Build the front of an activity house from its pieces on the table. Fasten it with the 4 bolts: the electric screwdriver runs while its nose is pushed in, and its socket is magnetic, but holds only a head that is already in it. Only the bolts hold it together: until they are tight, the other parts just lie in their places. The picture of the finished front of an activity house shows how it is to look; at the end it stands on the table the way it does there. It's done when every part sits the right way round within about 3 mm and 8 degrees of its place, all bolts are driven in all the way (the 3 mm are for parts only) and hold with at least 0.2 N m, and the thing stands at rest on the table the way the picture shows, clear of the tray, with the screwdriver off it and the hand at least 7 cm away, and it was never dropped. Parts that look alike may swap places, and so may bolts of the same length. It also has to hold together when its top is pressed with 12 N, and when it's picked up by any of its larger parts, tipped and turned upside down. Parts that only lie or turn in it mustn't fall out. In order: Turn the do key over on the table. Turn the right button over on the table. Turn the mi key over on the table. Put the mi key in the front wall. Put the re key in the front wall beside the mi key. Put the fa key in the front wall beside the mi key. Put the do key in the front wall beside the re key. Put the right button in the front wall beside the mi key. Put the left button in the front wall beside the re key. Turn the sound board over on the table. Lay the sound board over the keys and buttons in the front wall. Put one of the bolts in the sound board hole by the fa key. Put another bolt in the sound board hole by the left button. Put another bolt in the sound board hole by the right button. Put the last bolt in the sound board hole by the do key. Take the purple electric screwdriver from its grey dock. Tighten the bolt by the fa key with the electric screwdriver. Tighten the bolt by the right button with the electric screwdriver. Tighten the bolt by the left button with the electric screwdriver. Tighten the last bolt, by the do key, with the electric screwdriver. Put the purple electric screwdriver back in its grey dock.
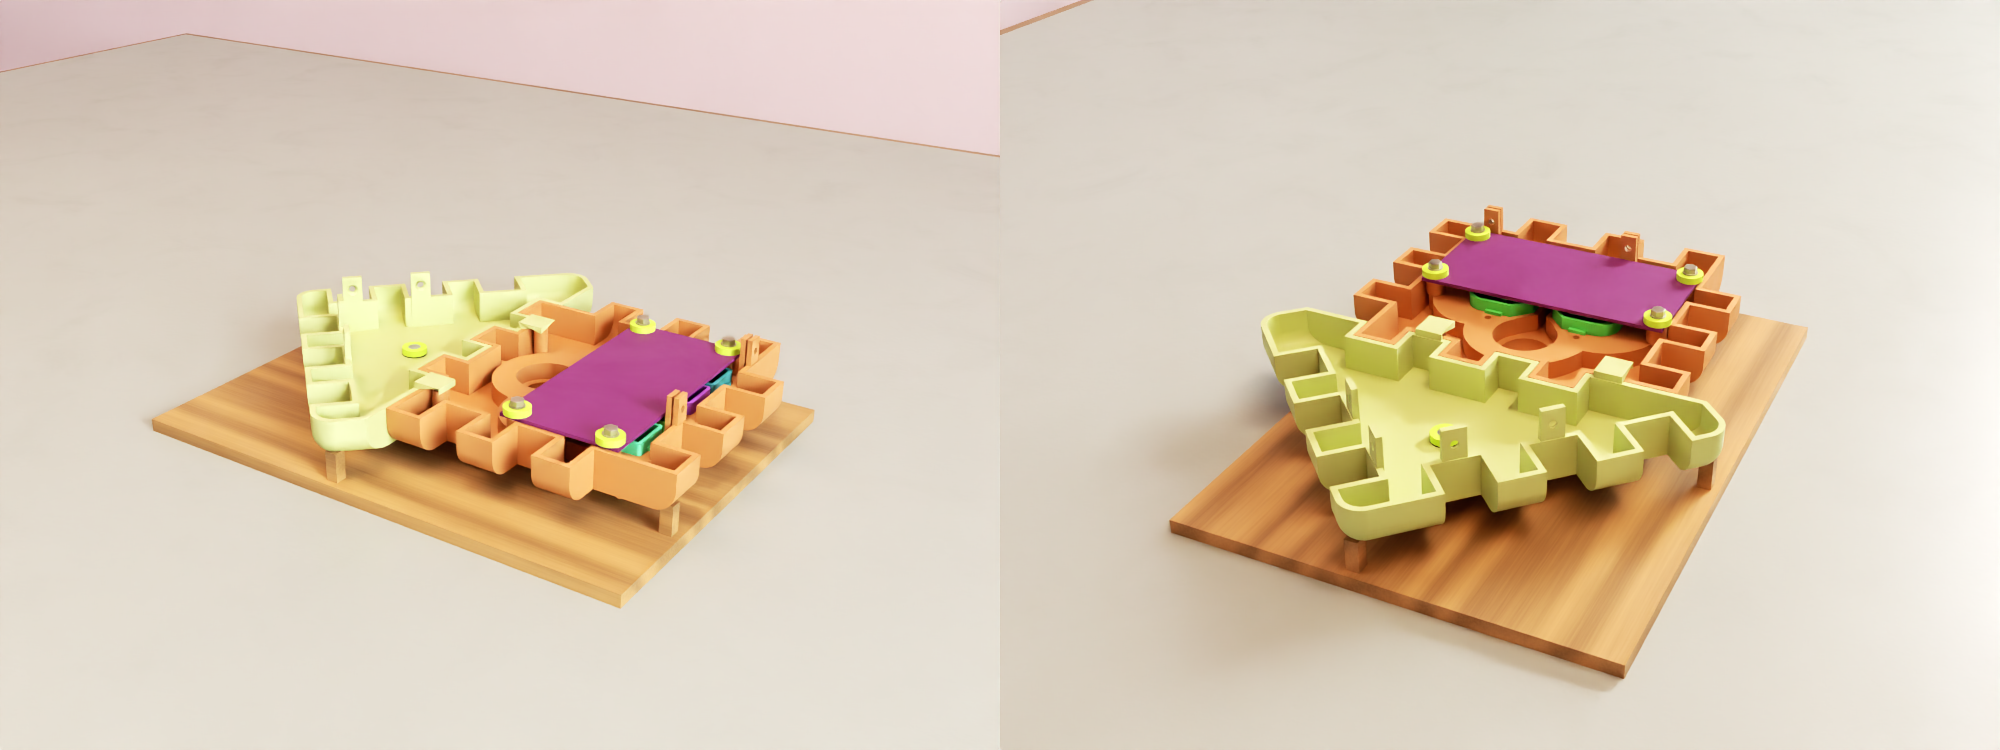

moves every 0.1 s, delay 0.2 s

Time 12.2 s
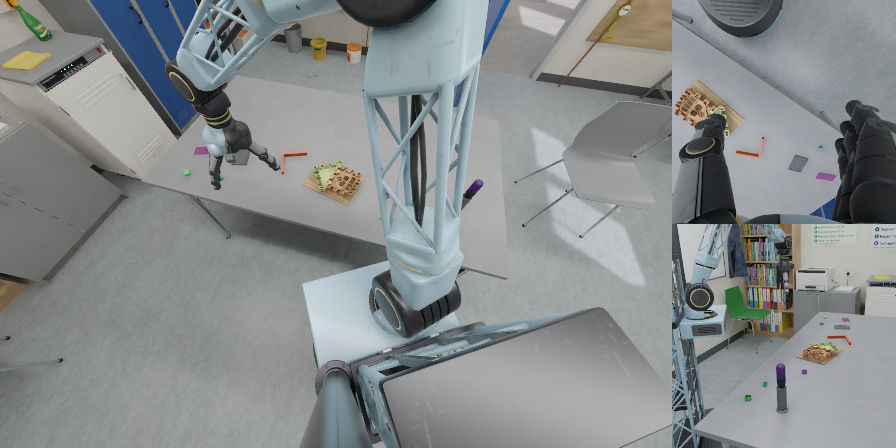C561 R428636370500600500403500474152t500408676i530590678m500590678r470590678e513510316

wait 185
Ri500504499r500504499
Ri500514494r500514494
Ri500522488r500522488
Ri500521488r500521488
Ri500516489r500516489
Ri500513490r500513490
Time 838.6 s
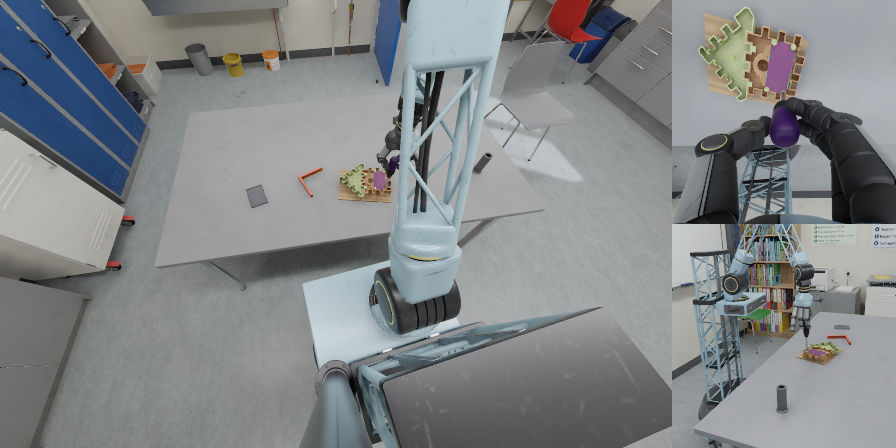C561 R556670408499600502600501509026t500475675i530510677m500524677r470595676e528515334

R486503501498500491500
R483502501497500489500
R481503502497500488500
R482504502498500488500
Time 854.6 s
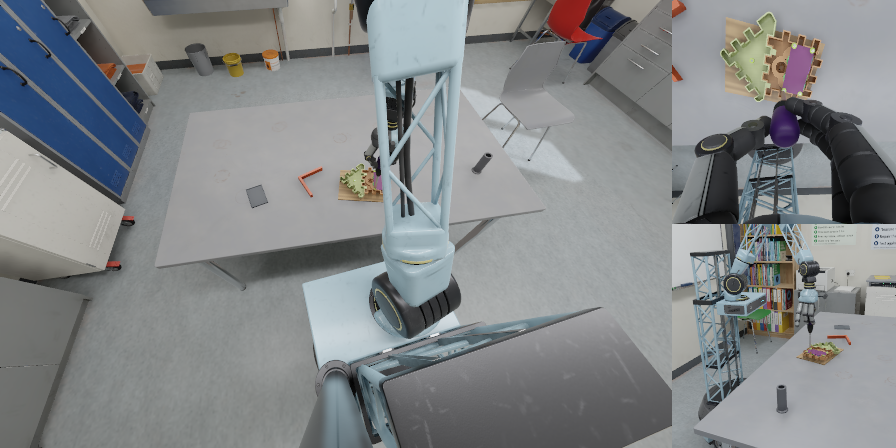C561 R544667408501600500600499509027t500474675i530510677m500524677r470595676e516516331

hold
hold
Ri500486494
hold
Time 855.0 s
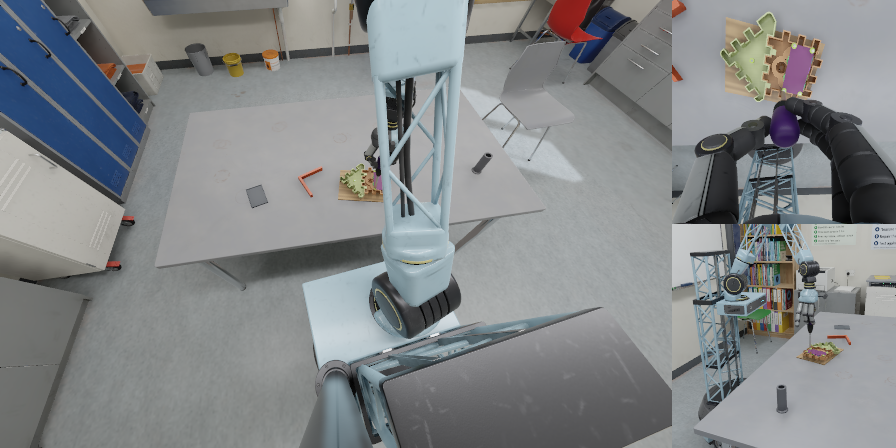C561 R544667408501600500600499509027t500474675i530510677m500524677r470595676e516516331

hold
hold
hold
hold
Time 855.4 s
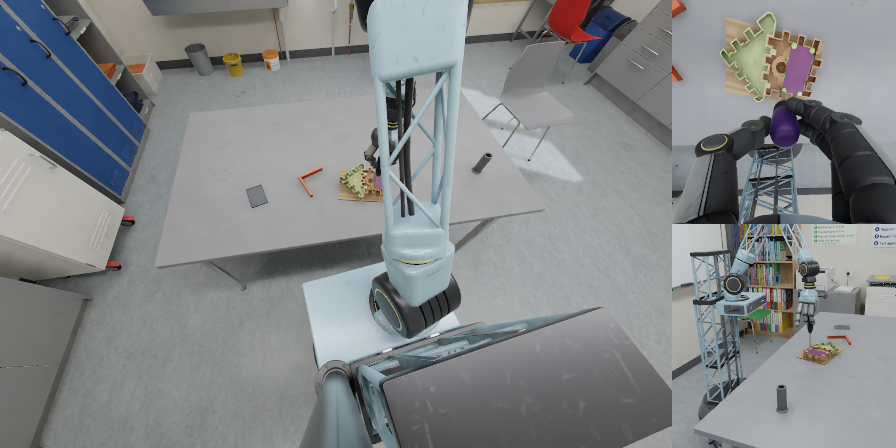C561 R544667408501600500600499509027t500474675i530510677m500524677r470595676e516516331

hold
R500498501
R501497503
R501497503
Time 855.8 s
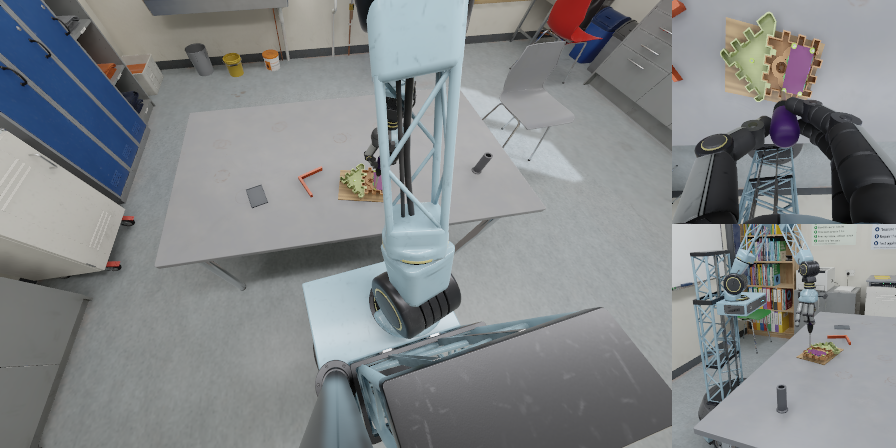C561 R544667408501600500600499509027t500474675i530510677m500524677r470595676e516516331

R501497502
R500498501
hold
hold
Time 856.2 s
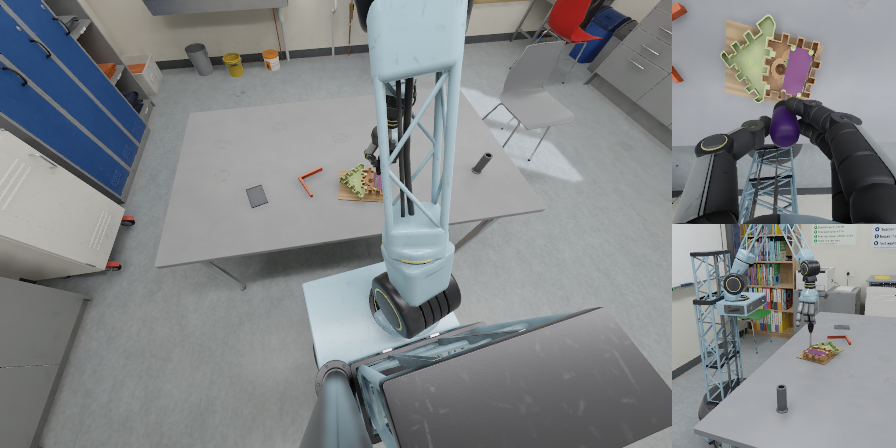C561 R544667409501600500600499509027t500474675i530510678m500524677r470595676e516516331

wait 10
R500499499
R500499498
R500500498
R500500498
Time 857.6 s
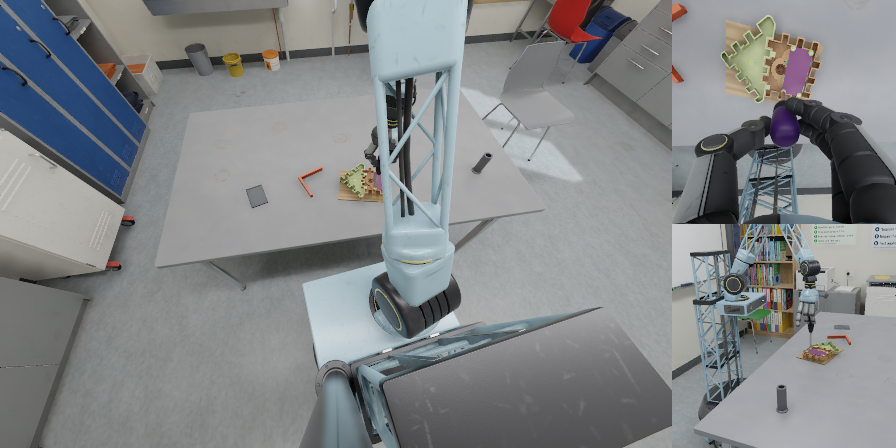C561 R544667409501600500600499509027t500474675i530510678m500524677r470595676e516516331

R500500498
R499499498
R499499498
R500500499
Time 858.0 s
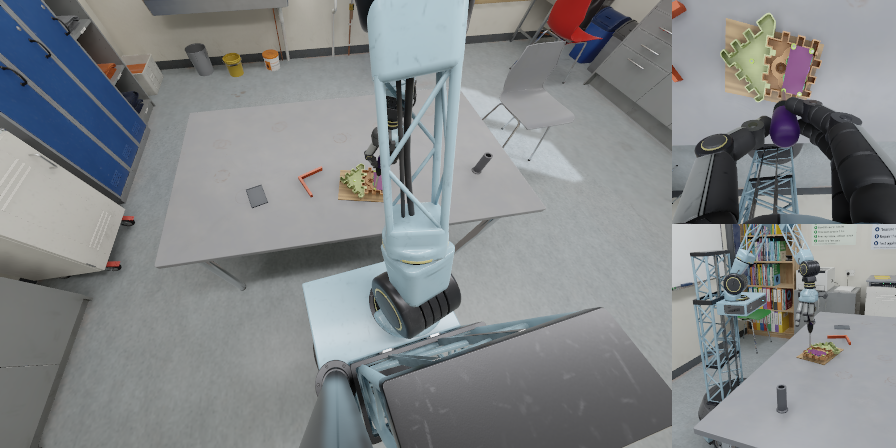C561 R544667408501600500600499509027t500474675i530510678m500524677r470595676e516515331

R500500500
R500500501
R500500500
hold
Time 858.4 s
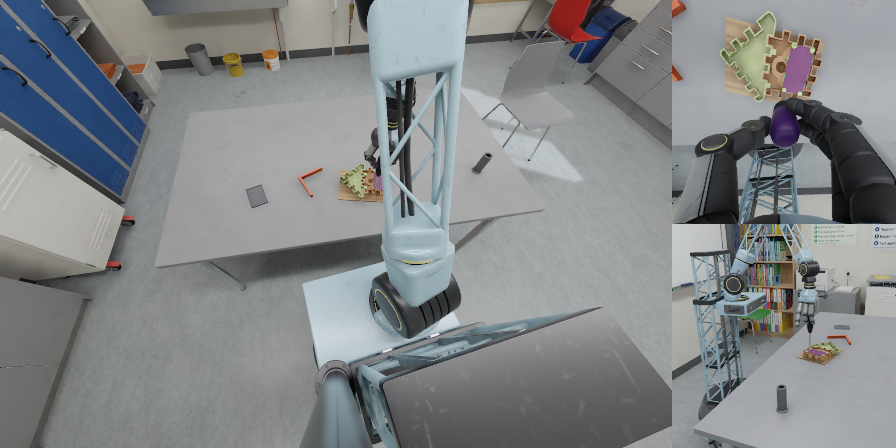C561 R544667408501600500600499509027t500474675i530510678m500524677r470595676e516516331

R500499500
hold
R500499500
hold
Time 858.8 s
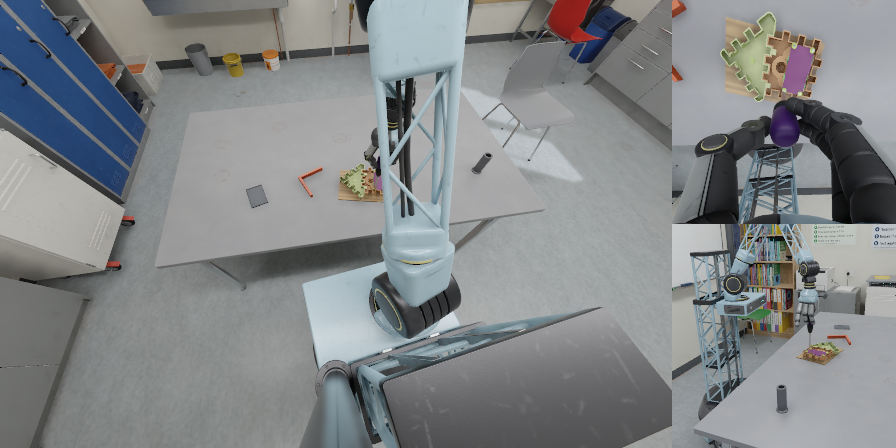C561 R544667408501600500600499509027t500474675i530510678m500524677r470595676e516516331

hold
hold
hold
hold
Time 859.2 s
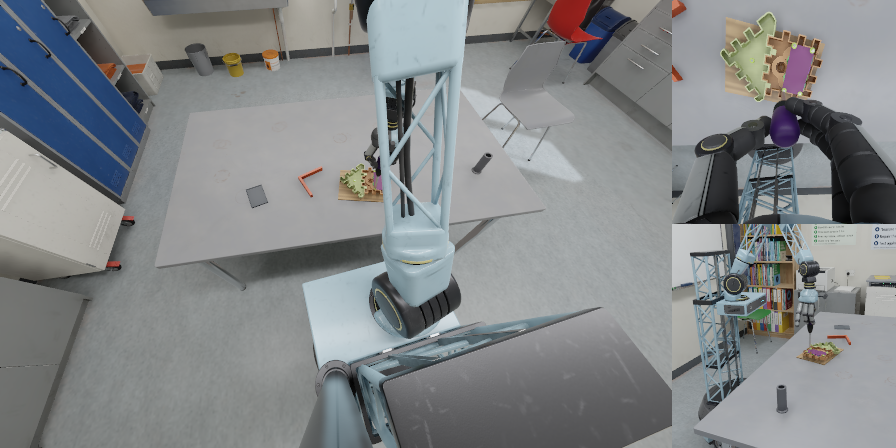C561 R544667408501600500600499509027t500474675i530510678m500524677r470595676e516516331

hold
hold
hold
hold
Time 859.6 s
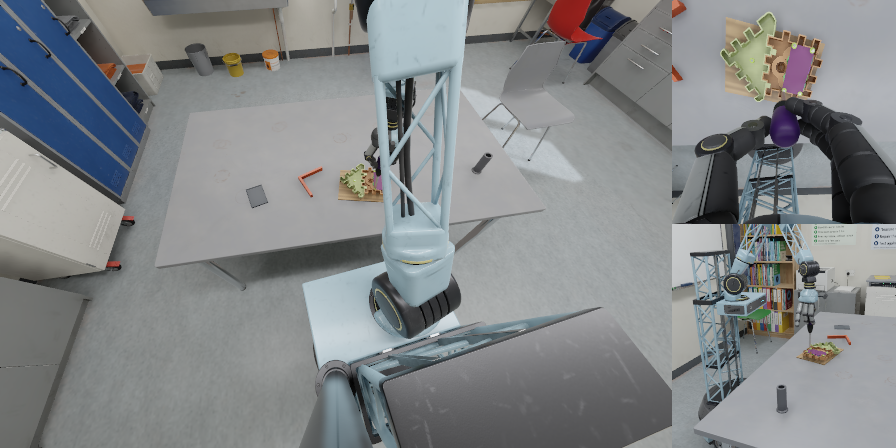C561 R544667408501600500600499509027t500474675i530510678m500524677r470595676e516516331

hold
hold
hold
R500501500
R500503500
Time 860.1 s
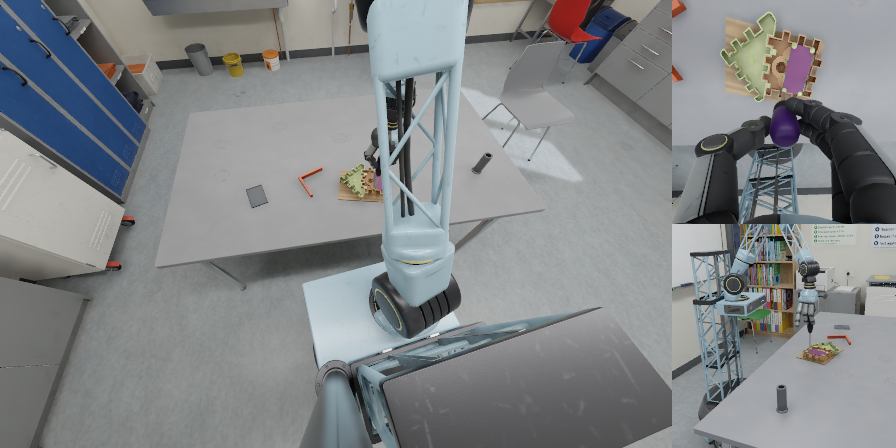C561 R544667408501600500600499509027t500474675i530510678m500524677r470595676e516516331

R500505499
hold
hold
R500503500
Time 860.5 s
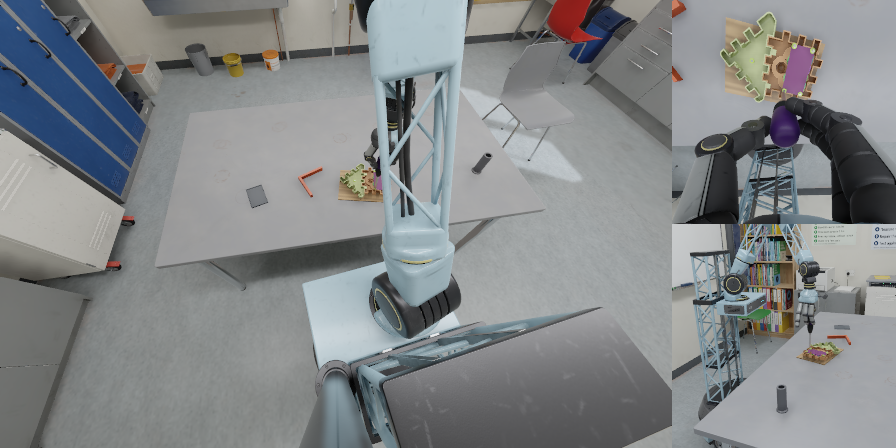C561 R544668408501600501600499509027t500475675i530510677m500524677r470595676e516516331

hold
hold
R500504499
R501504500
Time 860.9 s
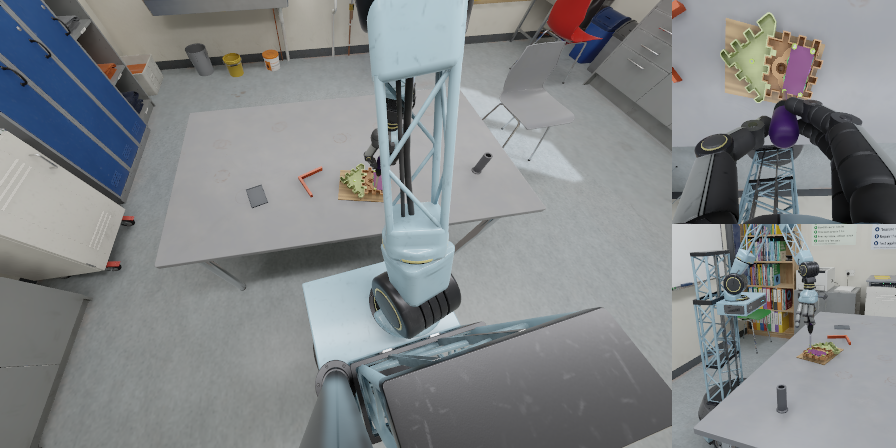C561 R544668408501600501600499509027t500474675i530510677m500524677r470595676e516516331

R501503500
hold
R500504499
hold
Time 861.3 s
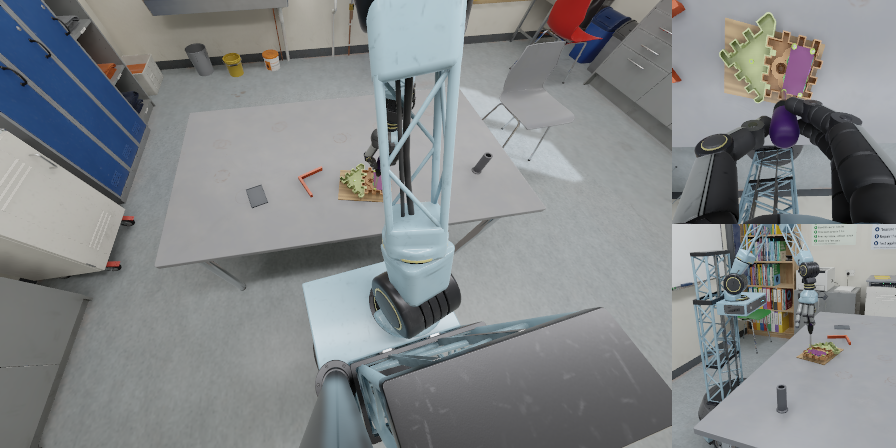C561 R544669408501600501600499509027t500474675i530510677m500524677r470595676e516516332

hold
hold
R501504499
hold
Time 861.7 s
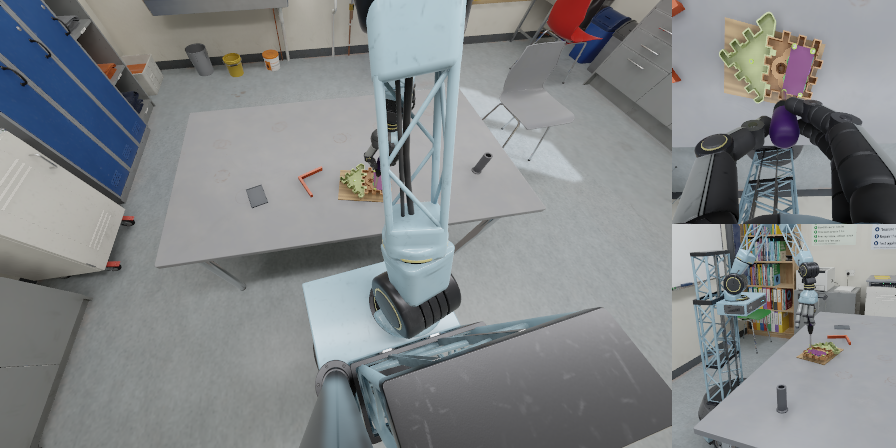C561 R544669408501600501600499509027t500474675i530510677m500524677r470595676e516516332

R500504499
hold
hold
R500504500
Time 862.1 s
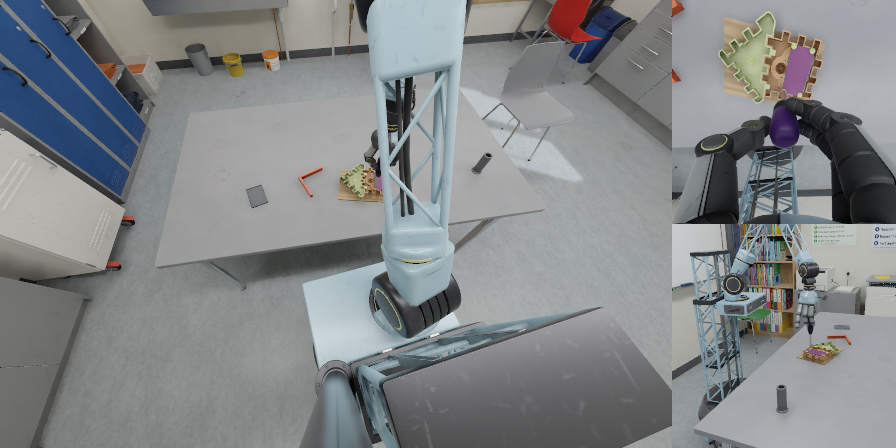C561 R544669408501600501600499509027t500474675i530510677m500524677r470595676e516516332

hold
R500504499
hold
R500504499
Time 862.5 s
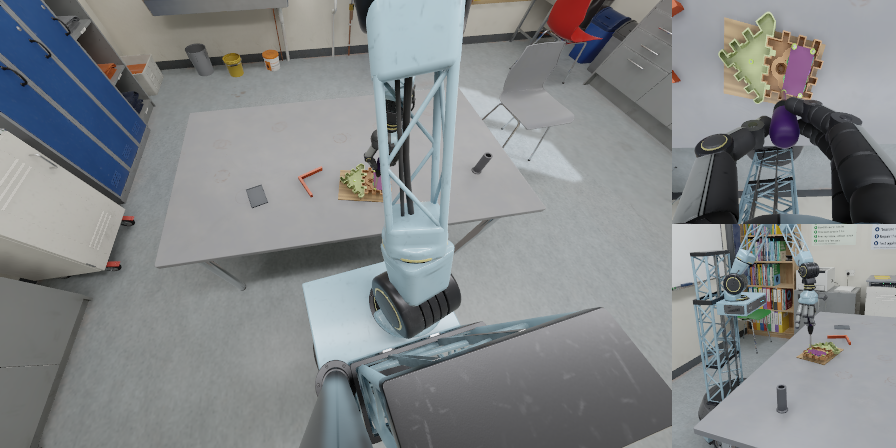C561 R544670408501600501600499509027t500474675i530510677m500524677r470595676e516516332

hold
R500504499
hold
R500504499
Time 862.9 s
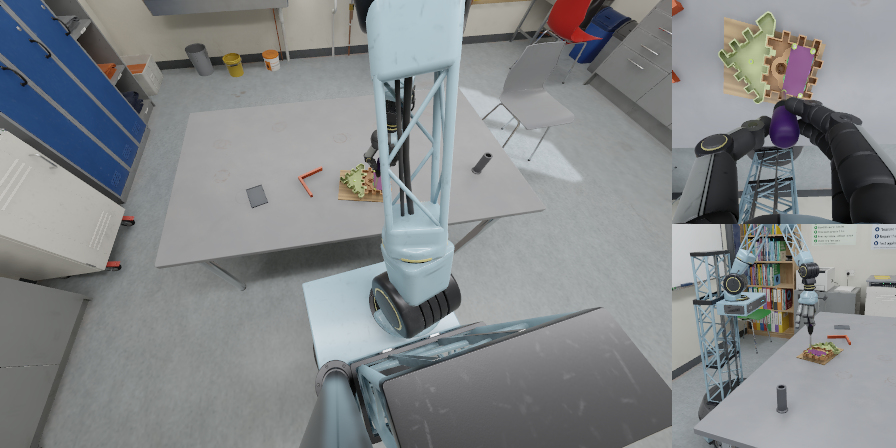C561 R544670408501600501600499509027t500474675i530510677m500524677r470595676e516516333

R500505499
hold
hold
hold
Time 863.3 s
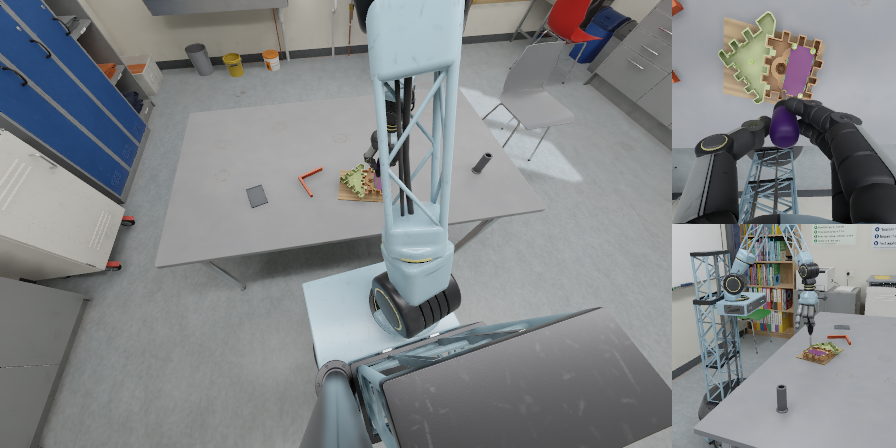C561 R544670408501600501600499509027t500474675i530510677m500524677r470595676e516517333

hold
Ri500488495
R500504499
hold
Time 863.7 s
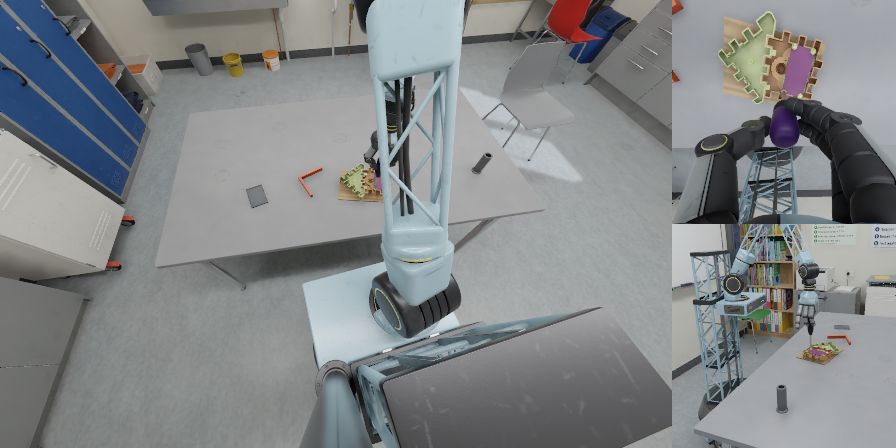C561 R544670408501600501600499510027t500474675i530509677m500524677r470595676e516517333

R500505499
hold
hold
hold
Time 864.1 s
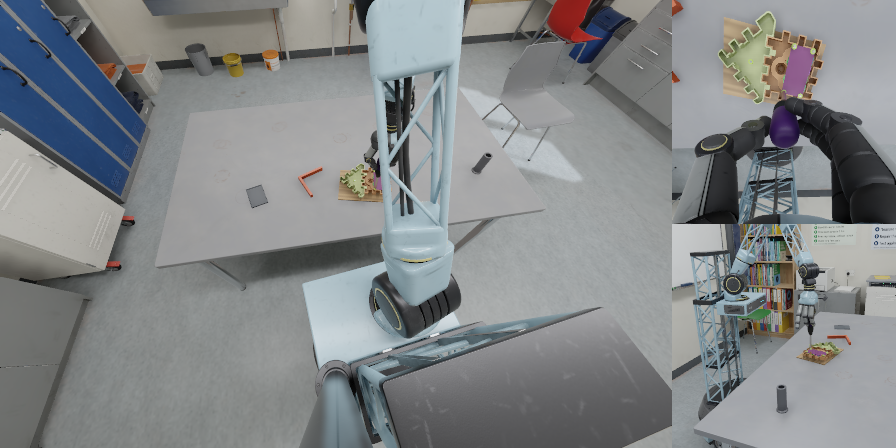C561 R544670408501600501600499509027t500474675i530509677m500524677r470595676e516517333

hold
hold
Re511499503
hold
